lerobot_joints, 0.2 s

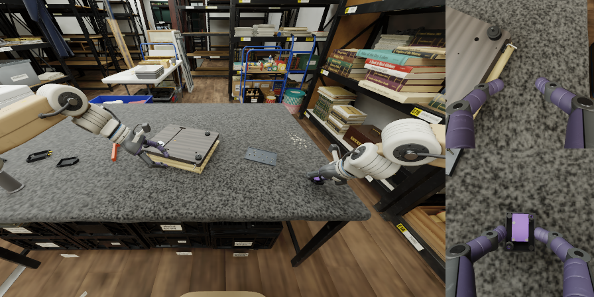R joints 111 55 -117 111 -58 -21 -124, 492 -363 810, 50 -4 -87, -6 -100 0, 32, tips 0 -24 146, 0 25 146. L joints 93 39 -78 66 -74 25 132, 523 214 878, 12 -62 -78, -98 -18 -1, 40, tips 0 28 146, 0 -29 147. Torso joints 377. Base. Head 0 39. Camera 122 -1 1257, 78 0 -63, 0 -100 0
{"right_j1.pos": 111.1, "right_j2.pos": 54.9, "right_j3.pos": -117.1, "right_j4.pos": 111.2, "right_j5.pos": -58.3, "right_j6.pos": -21.0, "right_j7.pos": -124.3, "right_grip.pos": 25, "right_thumb_x.pos": 0.0, "right_thumb_y.pos": -24.0, "right_thumb_z.pos": 145.6, "right_index_x.pos": 0.0, "right_index_y.pos": 24.5, "right_index_z.pos": 146.2, "left_j1.pos": 93.3, "left_j2.pos": 38.8, "left_j3.pos": -78.4, "left_j4.pos": 66.1, "left_j5.pos": -74.4, "left_j6.pos": 24.9, "left_j7.pos": 132.4, "left_grip.pos": 32, "left_thumb_x.pos": 0.0, "left_thumb_y.pos": 28.3, "left_thumb_z.pos": 145.9, "left_index_x.pos": 0.0, "left_index_y.pos": -28.6, "left_index_z.pos": 146.7, "t1.pos": 377.2, "forward.pos": 0.0, "left.pos": 0.0, "turn_left.pos": 0.0, "pan.pos": -0.1, "tilt.pos": 38.8}

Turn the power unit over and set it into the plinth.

{"right_j1.pos": 114.9, "right_j2.pos": 55.1, "right_j3.pos": -115.3, "right_j4.pos": 112.0, "right_j5.pos": -62.8, "right_j6.pos": -17.7, "right_j7.pos": -122.7, "right_grip.pos": 14, "right_thumb_x.pos": 0.0, "right_thumb_y.pos": -4.5, "right_thumb_z.pos": 137.9, "right_index_x.pos": 0.0, "right_index_y.pos": -3.7, "right_index_z.pos": 134.9, "left_j1.pos": 93.3, "left_j2.pos": 38.8, "left_j3.pos": -78.4, "left_j4.pos": 66.1, "left_j5.pos": -74.4, "left_j6.pos": 24.9, "left_j7.pos": 132.4, "left_grip.pos": 32, "left_thumb_x.pos": 0.0, "left_thumb_y.pos": 29.1, "left_thumb_z.pos": 146.7, "left_index_x.pos": 0.0, "left_index_y.pos": -28.6, "left_index_z.pos": 146.7, "t1.pos": 377.2, "forward.pos": 0.0, "left.pos": -0.1, "turn_left.pos": 0.0, "pan.pos": -0.2, "tilt.pos": 38.8}
